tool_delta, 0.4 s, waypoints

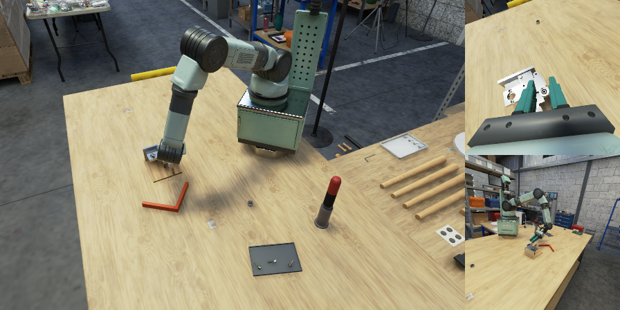R -224 735 883, -16 58 80, 98 1 19, 28. Camera 841, 1 66 75, 100 -1 0

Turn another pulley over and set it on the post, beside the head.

R560501559490503507500
